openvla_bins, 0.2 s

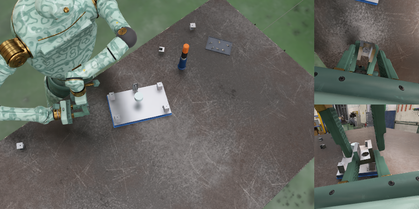R -341 24 1767, 98 -13 16, 19 81 -56, 31. L -342 9 1743, 7 56 82, 20 80 -56, 48. Base. Camera 1795, 6 -42 -90

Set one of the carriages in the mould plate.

128 128 128 128 128 128 1 128 128 128 128 128 128 17 128 128 128
